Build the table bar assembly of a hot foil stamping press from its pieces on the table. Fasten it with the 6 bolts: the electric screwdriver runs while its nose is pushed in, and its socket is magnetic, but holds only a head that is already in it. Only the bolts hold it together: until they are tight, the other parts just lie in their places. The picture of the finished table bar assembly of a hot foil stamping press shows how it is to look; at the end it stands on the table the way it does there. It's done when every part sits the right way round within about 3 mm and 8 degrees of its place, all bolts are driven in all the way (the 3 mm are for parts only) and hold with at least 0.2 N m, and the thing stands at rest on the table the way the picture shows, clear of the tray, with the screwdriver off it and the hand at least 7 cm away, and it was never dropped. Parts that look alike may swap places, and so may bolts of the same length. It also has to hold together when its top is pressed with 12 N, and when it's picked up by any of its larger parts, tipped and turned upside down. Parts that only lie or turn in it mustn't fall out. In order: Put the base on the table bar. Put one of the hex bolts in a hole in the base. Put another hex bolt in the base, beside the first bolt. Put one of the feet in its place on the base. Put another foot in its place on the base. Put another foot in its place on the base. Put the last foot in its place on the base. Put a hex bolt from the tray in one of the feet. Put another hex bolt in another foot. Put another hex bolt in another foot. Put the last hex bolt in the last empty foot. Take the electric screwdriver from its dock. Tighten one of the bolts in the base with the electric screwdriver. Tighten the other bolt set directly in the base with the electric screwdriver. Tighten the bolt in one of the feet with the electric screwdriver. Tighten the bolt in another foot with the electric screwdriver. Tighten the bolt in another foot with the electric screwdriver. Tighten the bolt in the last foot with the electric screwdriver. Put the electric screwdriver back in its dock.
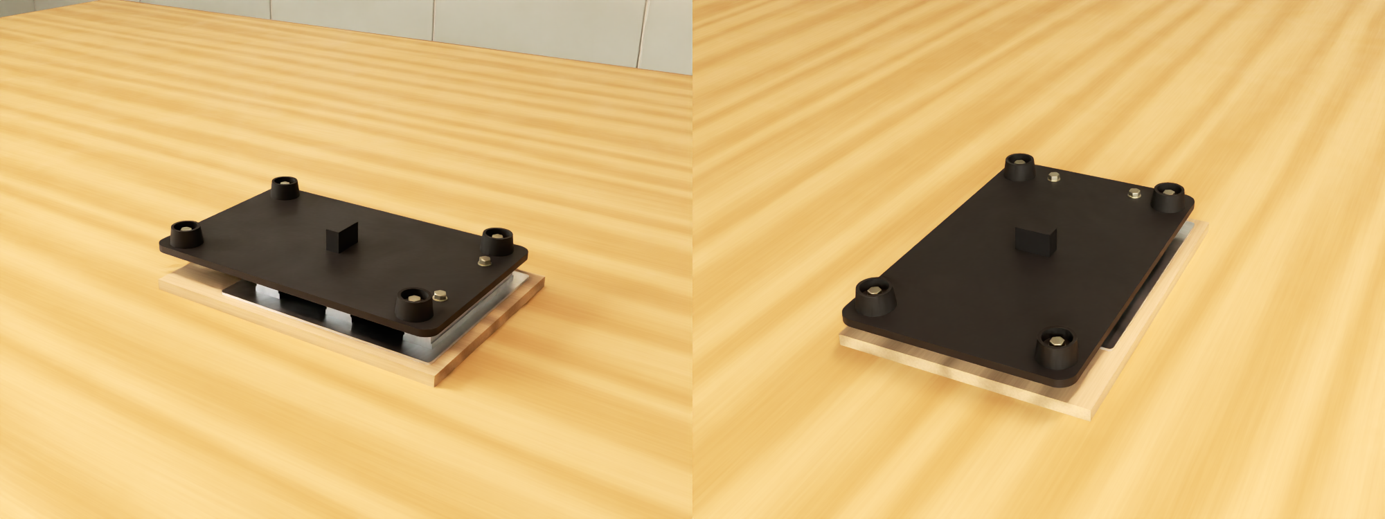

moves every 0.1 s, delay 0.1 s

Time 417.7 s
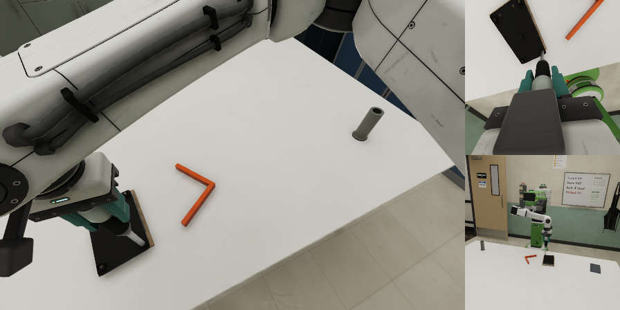C552 R453583280500600501595500530037e532509312 E475552

hold
hold
hold
hold
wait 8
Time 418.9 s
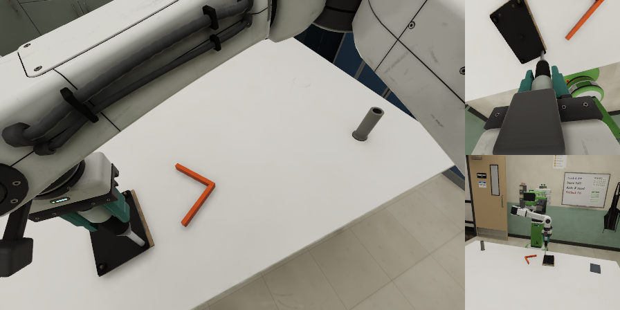C552 R453583280500600501595500530037e532509312 E475552

hold
hold
hold
hold
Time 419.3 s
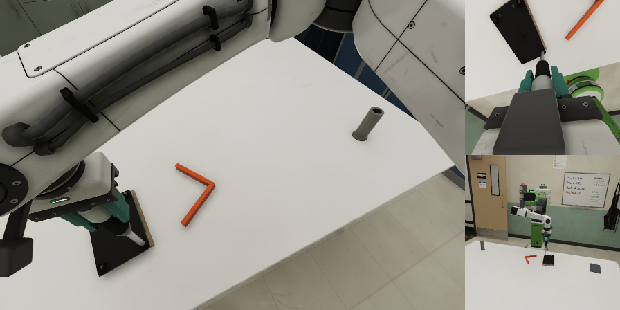C552 R453583280500600501595500530037e532509312 E475552

hold
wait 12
R500495501
R500483503
R492481516
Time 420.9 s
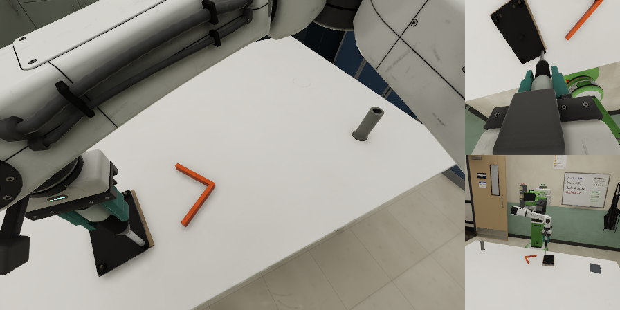C552 R453581281500600500595500530037e532508312 E475552

R480484532e494496498
R474492543
R474495545
R475498544e484508495
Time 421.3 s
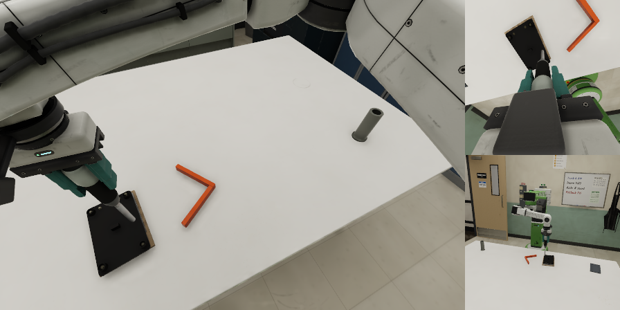C552 R445577295500600500595500530037e530508311 E475552

R476499541
R480501534
R485503525
R491503514
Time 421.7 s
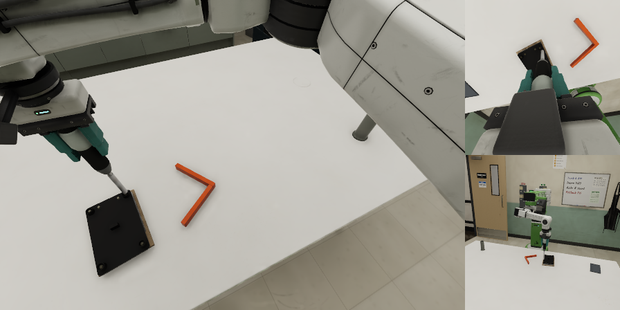C552 R436576311500600500595500530037e523511309 E475552

hold
hold
hold
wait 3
R500499500
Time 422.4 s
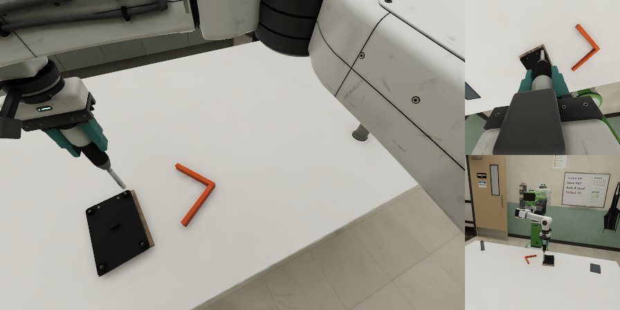C552 R434577313500600501595500530037e520513309 E475552

hold
R499500500498500500500
R498500500497500499500e496500498
R498501501496500498500
R499502502495500498500
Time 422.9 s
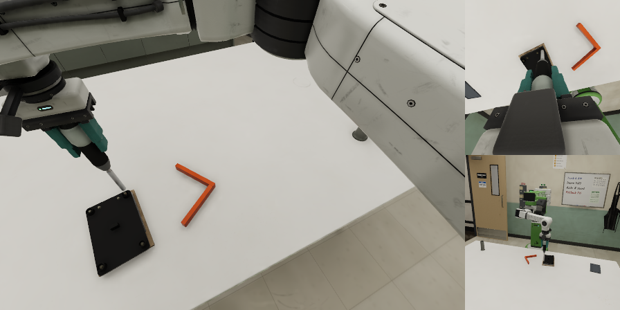C552 R434578313501600498595500530037e520514308 E475552

R499503502495500499500
R499501501
R500500500499500500500
R500501500
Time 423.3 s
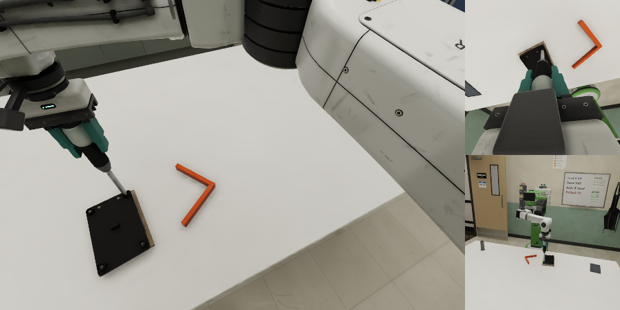C552 R433579314502600492595500530037e517516308 E475552

R500501500
R500501500
R500501500
R500502499
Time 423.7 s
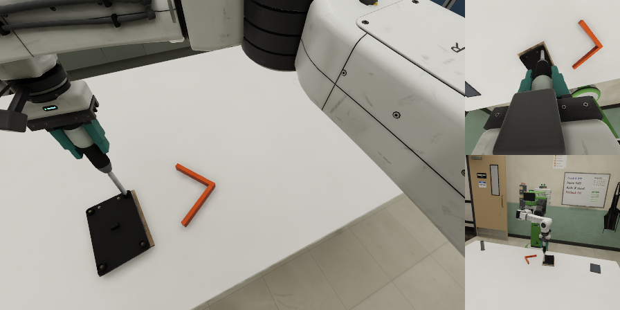C552 R433580314503600492595500530037e517517308 E475552

R500502499
R500503500
R500502500
R500503499
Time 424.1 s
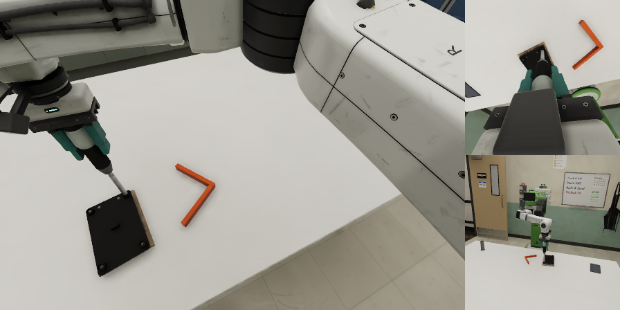C552 R433581314503600492595500530037e517517308 E475552

R500503499
hold
R501502498
R501502497501500500500
R502502496502500501500
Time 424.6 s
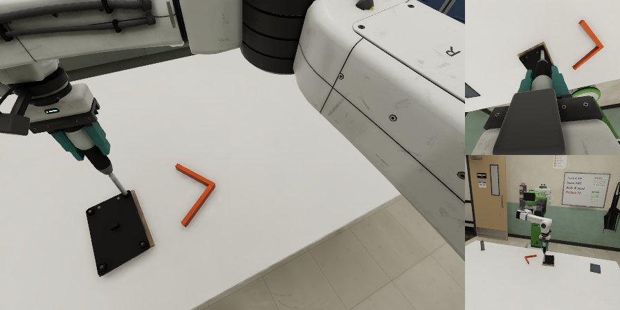C552 R433581314503600492595500530037e517517308 E475552

R502502495503500501500
R502502494503500501500
R502502495503500501500
R502502495503500501500e504495501
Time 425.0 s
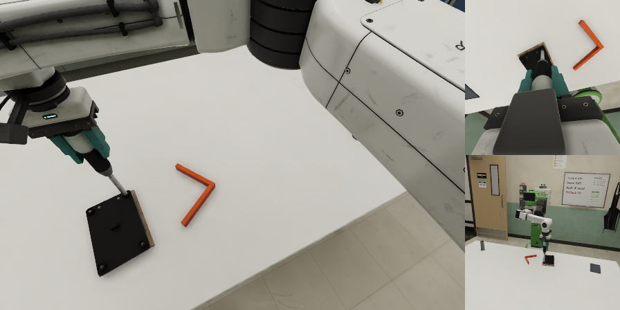C552 R434581312502600497595499530037e519516309 E475552

R502502495503500501500
R501503497
R501504499
hold
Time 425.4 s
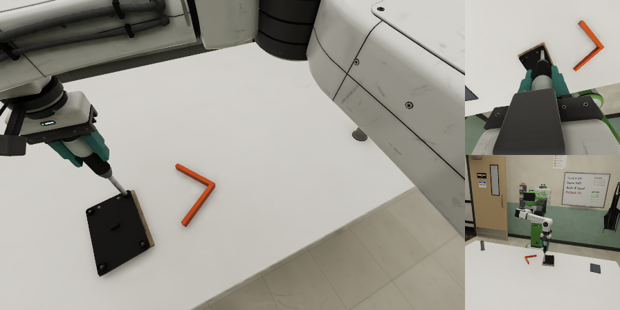C552 R434581310500600501595500530037e520514309 E475552

hold
hold
R500504499
hold
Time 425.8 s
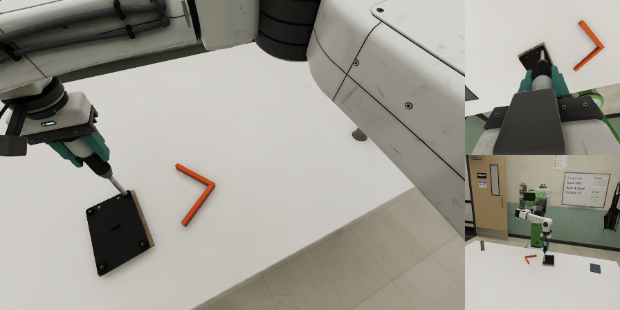C552 R434581310500600501595500530037e520514309 E475552

hold
hold
hold
R501504500
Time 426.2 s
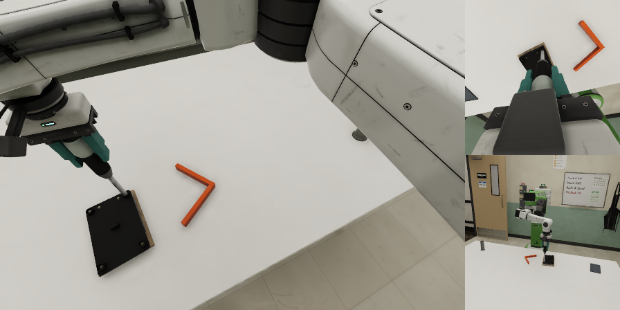C552 R434582310500600501595499530037e520515309 E475552

hold
hold
hold
hold
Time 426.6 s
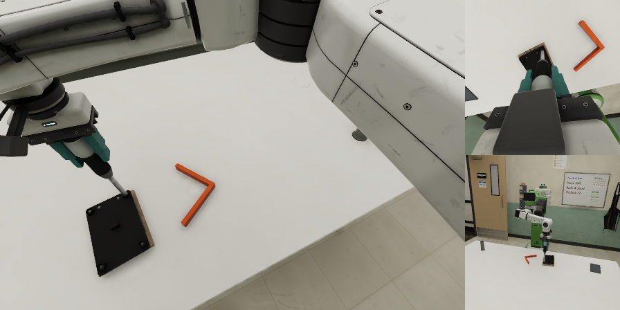C552 R434582310500600501595500530037e520515309 E475552

hold
hold
hold
hold
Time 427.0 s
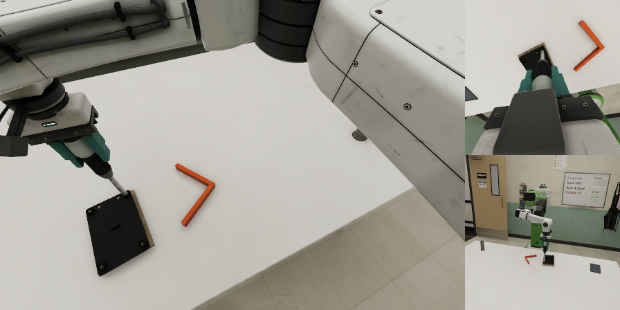C552 R434582310500600501595500530037e520515309 E475552

hold
hold
hold
R500504499
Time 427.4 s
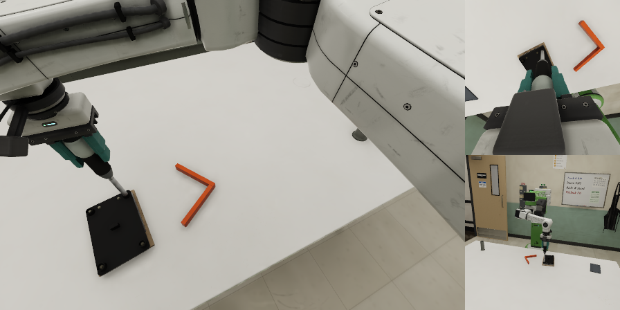C552 R434582310500600501595500530037e520515309 E475552

hold
hold
R501504500
hold
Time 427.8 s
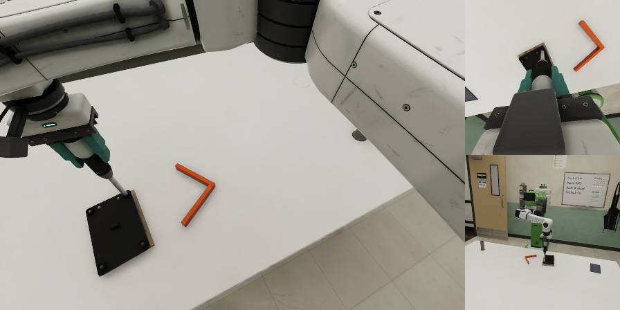C552 R434582310500600501595499530037e520515309 E475552

hold
hold
hold
hold
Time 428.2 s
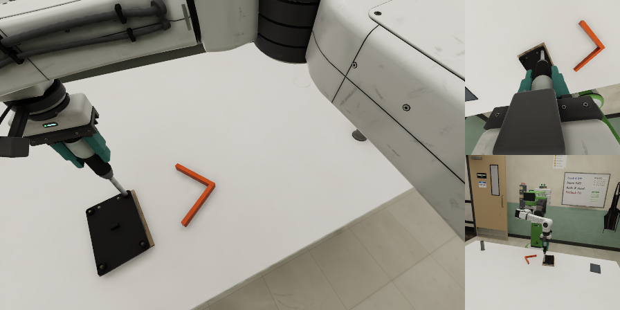C552 R434582310500600501595500530037e520515309 E475552

hold
hold
hold
hold
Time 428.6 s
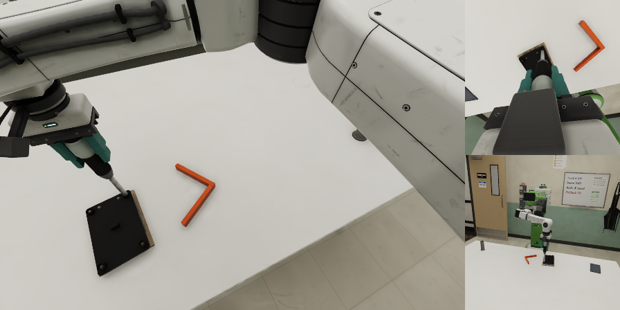C552 R434582310500600501595500530037e520515309 E475552

hold
hold
R500504499
hold
